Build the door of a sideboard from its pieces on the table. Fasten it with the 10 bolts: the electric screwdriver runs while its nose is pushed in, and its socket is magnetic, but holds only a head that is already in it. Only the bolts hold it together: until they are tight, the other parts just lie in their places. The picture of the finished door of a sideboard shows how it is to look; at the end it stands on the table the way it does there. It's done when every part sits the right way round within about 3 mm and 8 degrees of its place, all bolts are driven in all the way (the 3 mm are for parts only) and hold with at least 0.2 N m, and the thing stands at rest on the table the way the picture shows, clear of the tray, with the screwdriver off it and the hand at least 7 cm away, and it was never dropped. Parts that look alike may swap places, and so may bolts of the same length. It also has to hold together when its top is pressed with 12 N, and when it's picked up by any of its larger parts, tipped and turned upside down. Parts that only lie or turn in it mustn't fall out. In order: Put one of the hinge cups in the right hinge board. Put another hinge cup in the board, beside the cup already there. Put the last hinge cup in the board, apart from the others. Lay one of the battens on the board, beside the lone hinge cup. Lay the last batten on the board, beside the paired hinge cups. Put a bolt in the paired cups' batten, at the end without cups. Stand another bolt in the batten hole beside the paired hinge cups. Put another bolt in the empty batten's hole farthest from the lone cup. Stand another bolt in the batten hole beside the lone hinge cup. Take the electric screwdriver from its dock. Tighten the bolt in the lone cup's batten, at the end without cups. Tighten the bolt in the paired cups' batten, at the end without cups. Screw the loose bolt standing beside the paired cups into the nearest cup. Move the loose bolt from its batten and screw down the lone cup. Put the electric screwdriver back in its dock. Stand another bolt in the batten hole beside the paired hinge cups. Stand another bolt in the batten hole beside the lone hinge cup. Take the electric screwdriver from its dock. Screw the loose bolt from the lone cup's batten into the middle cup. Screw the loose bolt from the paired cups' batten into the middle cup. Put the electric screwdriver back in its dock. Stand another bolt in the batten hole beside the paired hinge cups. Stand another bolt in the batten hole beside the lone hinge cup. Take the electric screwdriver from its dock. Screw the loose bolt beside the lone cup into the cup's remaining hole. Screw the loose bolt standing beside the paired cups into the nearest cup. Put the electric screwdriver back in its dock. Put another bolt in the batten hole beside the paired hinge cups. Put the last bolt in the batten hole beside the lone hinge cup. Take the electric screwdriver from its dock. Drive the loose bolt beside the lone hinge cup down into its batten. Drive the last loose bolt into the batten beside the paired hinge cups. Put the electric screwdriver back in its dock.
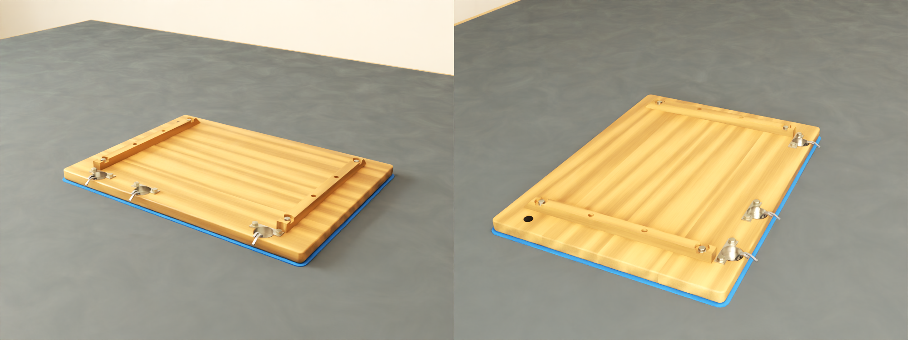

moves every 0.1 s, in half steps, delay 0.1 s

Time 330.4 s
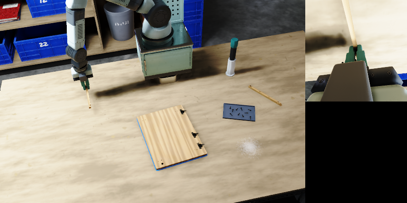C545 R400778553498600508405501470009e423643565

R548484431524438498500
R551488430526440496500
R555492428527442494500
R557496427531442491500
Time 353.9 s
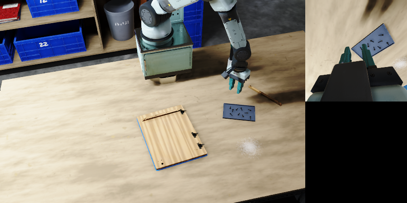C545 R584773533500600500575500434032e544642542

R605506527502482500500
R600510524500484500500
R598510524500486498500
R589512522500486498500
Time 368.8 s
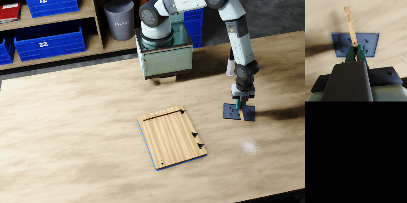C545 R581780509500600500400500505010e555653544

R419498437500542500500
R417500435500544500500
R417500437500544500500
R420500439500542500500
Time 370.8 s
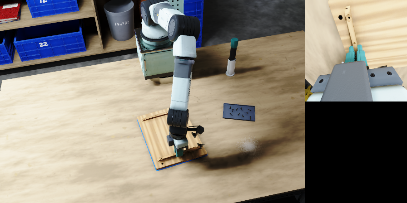C545 R510787454500600501470499595010e518669510

hold
hold
R500500500
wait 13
R500502502
R500504502
R500506502
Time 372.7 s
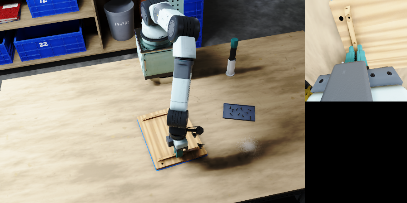C545 R509788454500600501470500595010e518670509

R500508500
R500510500
hold
R498506500
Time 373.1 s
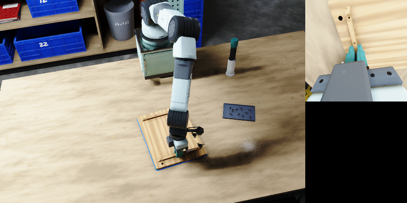C545 R510789454500600501470499595010e518671509

hold
hold
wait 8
Re493502497
hold
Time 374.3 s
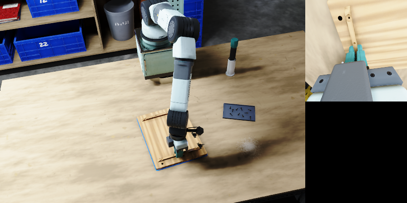C545 R510789454501600501470500595009e518671509

R498506500500500500514
R498504500500500500512
hold
hold
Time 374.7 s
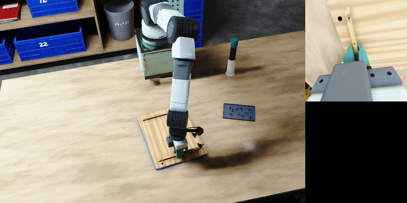C545 R509789454500600501470499595023e517671509

hold
hold
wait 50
R500496500
R500488498
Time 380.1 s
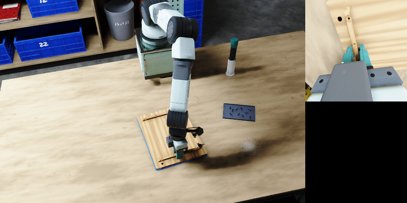C545 R509789454500600501470500595021e517671509

R504476501
R514462509500496500500
R530456522500488500500
R548458536500478500500
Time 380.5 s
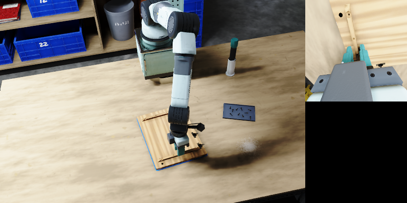C545 R511783455500600500468500595021e518667511

R563458549500470500489
R572460553500466500500
R574464552500466500500
R575470556500468500500
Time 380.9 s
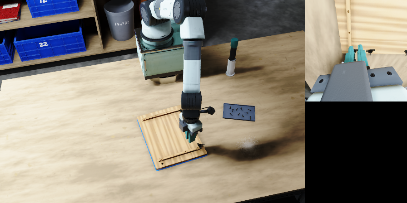C545 R525775465501600500448500586010e524656518

R575474556500468500500
R577474558502466500500
R579476555502466500500
R578480554500468500500
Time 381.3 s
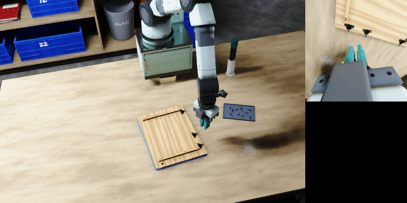C545 R541769477501600500429500570010e531648527

R579484555500468500500
R578488560500466500500
R578488562500466500500
R580488561500466500500
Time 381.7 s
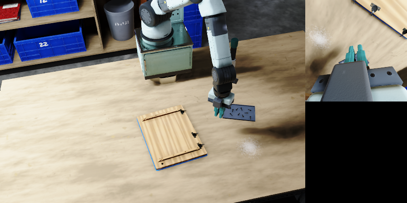C545 R557766489500600500414500551010e538643535

R577490556500468500500
R577494556500470500500
R569500549500474500500
R561504543500476500500
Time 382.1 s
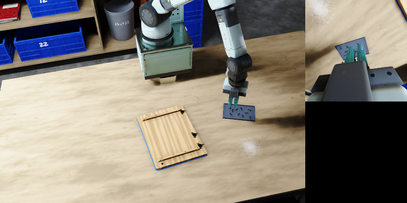C545 R574764501500600500405500530010e545642544

R549510536500480500500
R535514525
R525518517
R512516509500500500500
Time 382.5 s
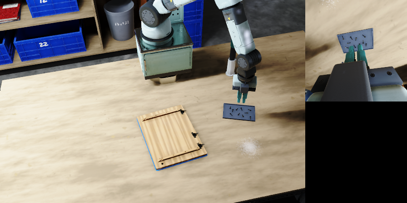C545 R583766508500600500402500519010e550644548

R503510503
hold
R500502500
hold
hold
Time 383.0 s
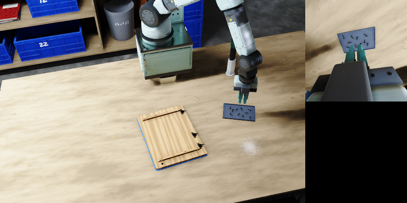C545 R584768509500600500402500519010e552645548

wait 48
R500492502
R502482501
R503482503500488500500
R501488504500472500500
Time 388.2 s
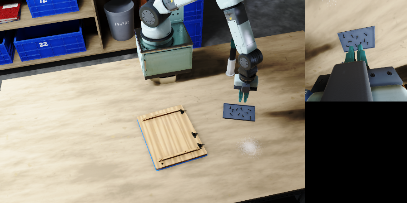C545 R584766509500600500402500519010e551644548

R499496506500458502500
R499500506500446502500
R500502508502438500500
R500502508502436500500
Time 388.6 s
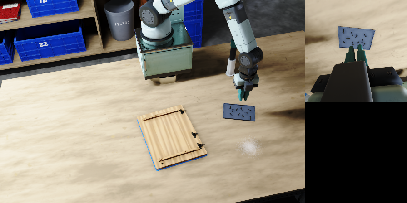C545 R584765510499600500401499485010e549643547

R500502508500436500500
R502504508500434500500
R501506506502434501500
R501508506502434501500
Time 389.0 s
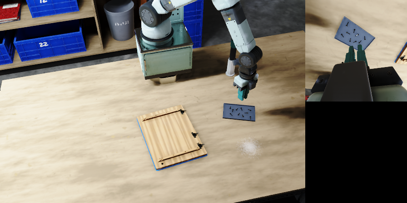C545 R584766512499600501419500441010e546643544

R501508506502436500500
R501508506502436500500
R503508503502436500500
R505508505502436500500
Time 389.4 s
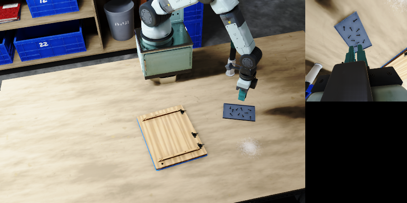C545 R585767513498600502455501411010e544644540

R503510505500436500500
R505510505500436500500
R505510505502436500500
R507510503502436500500
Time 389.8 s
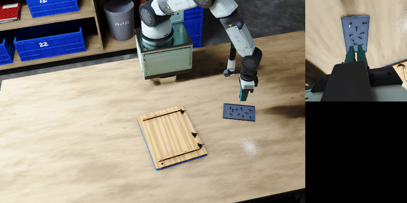C545 R586769514498600502501502400010e542646536

R507510503502436500500
R509510504504436499500
R509512504504434499500
R510512506502434500500
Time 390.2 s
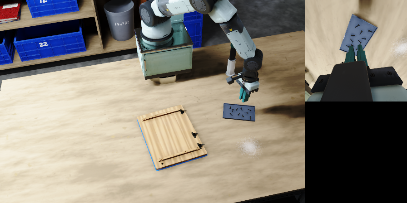C545 R587771515497600503546504411010e540650532

R512512506501436498500
R514510505501436498500
R512514507504434499500
R512514509504436499500
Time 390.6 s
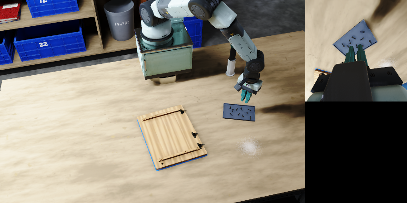C545 R590774516497600503582504443010e539654528

R512514507502436500500
R512512507501436498500
R512514509503436497500
R512514509503436497500
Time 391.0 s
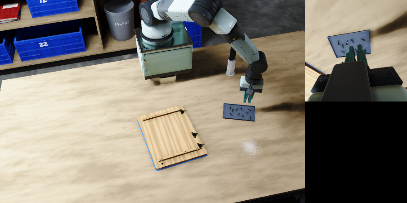C545 R593777518496600504600504493010e539660524

R513516511504436499500
R511516514504436499500
R511516514503438497500
R511516512501440498500
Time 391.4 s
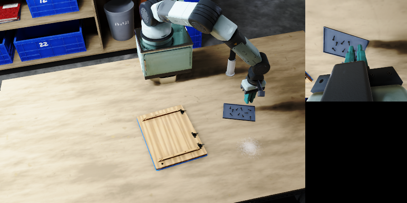C545 R595780520495600505594503534010e539665522

R511514512501446498500
R511512512503454497500
R508512508502464500500
R506516509502476500500
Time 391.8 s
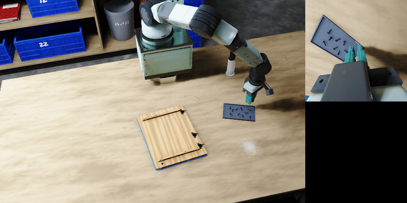C545 R597783522495600505575501566010e539669520

R506516507502488500500
R503514503500496500500
R501510504
hold
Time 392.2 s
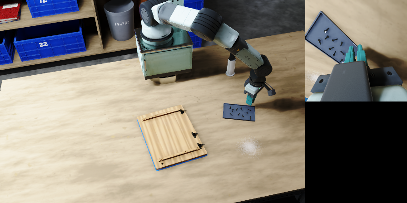C545 R598786524495600505569500572010e541673520

hold
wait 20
R501500498
R500502490500500498500
R500504482497502497500
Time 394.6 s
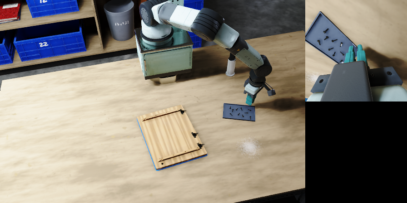C545 R598786524495600505569500572010e541673520

R497510472494504493500
R499516467492504494500
R497522472495504495500
R500522484497502497500
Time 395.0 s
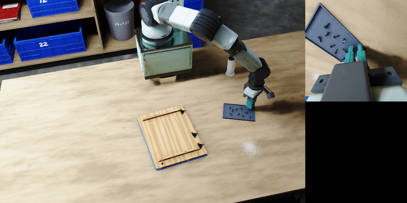C545 R598788518498600501571500571010e540673519

R498516492
R500508498
hold
hold
